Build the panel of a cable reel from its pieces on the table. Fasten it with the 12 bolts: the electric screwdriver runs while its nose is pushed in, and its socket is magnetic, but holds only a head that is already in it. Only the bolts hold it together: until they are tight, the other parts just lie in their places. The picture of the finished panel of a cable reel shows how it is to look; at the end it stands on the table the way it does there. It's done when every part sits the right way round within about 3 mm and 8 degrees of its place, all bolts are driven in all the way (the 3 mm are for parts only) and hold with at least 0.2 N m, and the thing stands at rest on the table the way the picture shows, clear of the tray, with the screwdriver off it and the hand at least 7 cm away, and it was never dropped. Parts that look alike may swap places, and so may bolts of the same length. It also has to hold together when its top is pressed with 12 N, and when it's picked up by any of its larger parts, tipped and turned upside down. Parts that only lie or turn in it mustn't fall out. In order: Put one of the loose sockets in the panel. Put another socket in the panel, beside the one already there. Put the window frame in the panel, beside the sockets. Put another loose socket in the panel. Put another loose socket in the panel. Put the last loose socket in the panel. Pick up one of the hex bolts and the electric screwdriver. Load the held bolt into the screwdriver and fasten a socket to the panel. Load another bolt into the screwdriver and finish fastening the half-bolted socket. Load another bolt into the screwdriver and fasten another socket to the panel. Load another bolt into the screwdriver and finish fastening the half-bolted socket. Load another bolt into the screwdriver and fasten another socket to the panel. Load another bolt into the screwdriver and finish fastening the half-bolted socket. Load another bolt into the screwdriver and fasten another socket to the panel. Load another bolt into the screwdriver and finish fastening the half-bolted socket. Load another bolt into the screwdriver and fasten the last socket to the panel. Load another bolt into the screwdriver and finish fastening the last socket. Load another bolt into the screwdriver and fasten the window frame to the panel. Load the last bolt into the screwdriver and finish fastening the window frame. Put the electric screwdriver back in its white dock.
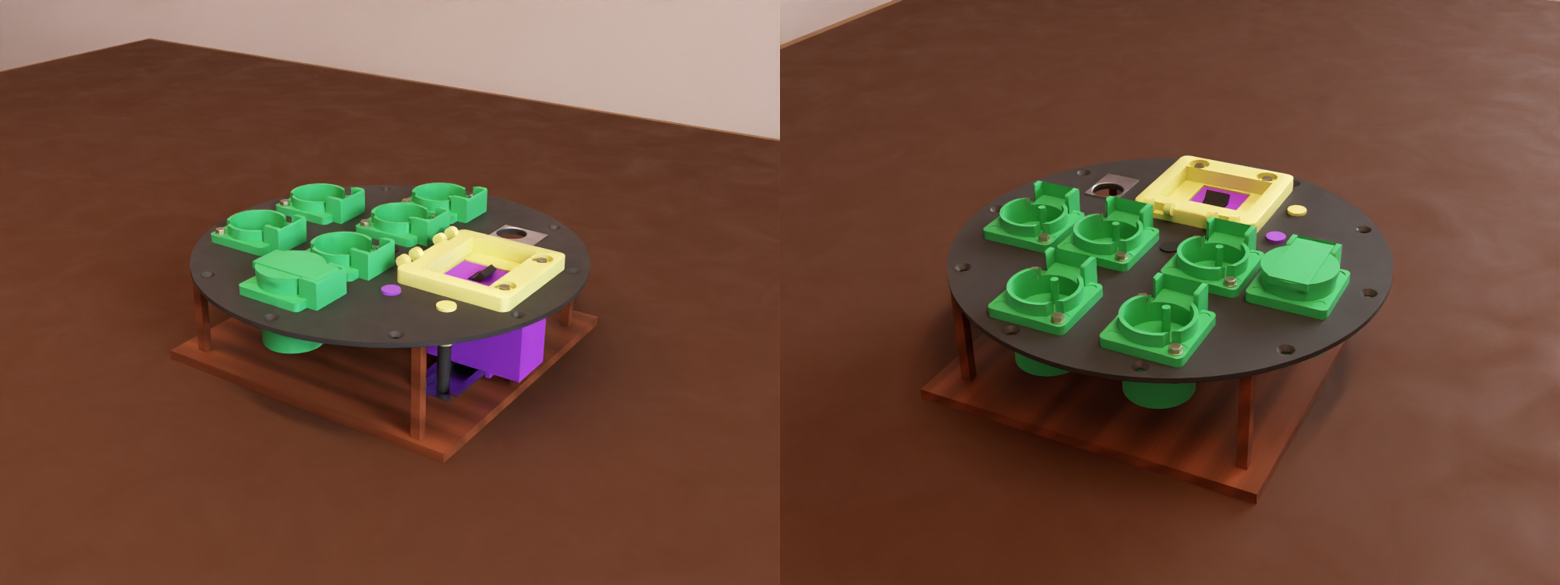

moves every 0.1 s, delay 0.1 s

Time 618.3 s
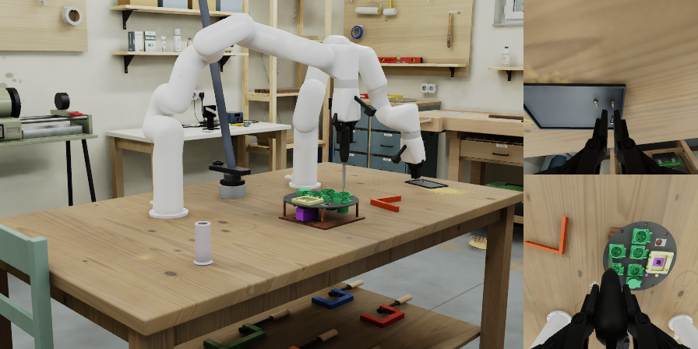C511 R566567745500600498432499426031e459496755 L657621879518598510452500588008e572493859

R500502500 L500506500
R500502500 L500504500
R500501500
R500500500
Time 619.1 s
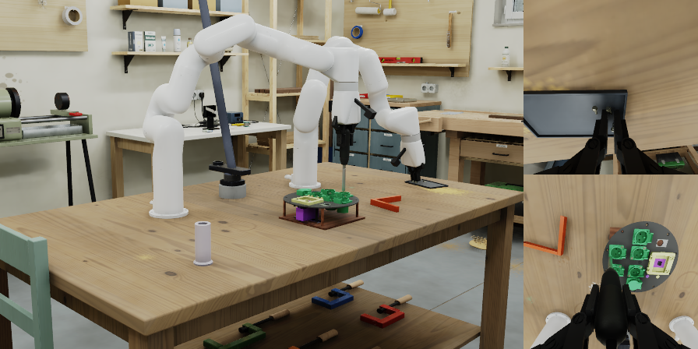C511 R566569745500600498432499426031e460496755 L658623879518598509453500588008e575494859

hold
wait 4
L500501501500500500495
hold
R500500500
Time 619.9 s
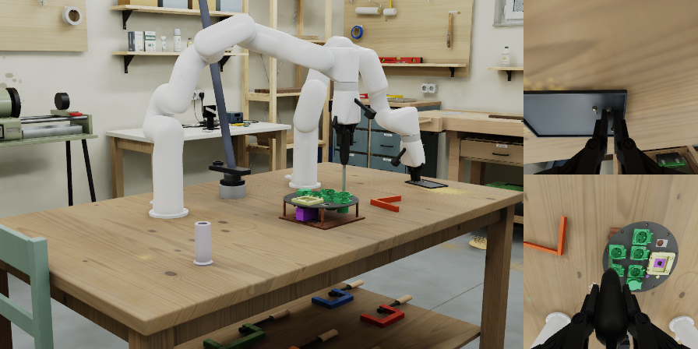C511 R566569745500600498432499426031e460496755 L657623879518598509453500588008e575494859

R500501500
R500502500 L500498499
R500502500
R500502500 L501501499
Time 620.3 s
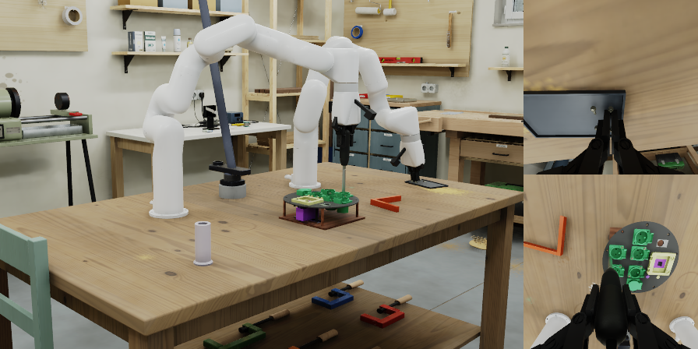C511 R566570745500600498432499426031e460496755 L657623879518598509453500588002e575494859

R500502500
R500503500
R499504500 L500499500
R499505500 L500494500
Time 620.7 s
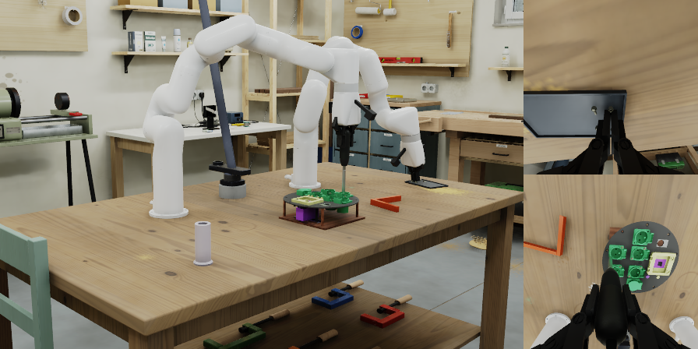C511 R566570745500600498432499426031e460497755 L657623879518598509453500588002e575494859

R499505500 L498490496499500501500
R500505500 L494489490498500503500
L489490482498500505500
L484491475497500507500
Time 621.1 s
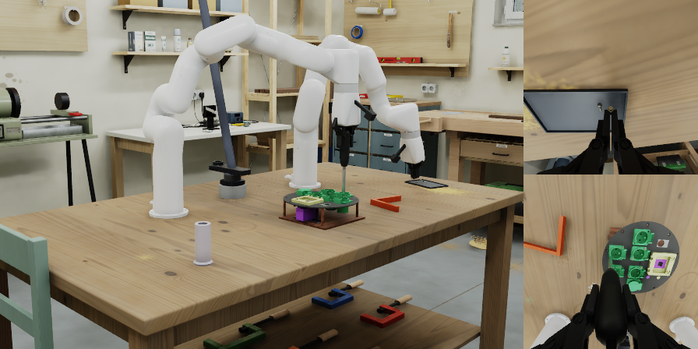C511 R566570745500600498432499426031e460497755 L655620876515599508453500588002e571492859

L481492470495500509500
R499505500 L478493465494500511500
L475495462494500512500
R500505500 L475496463494500511500
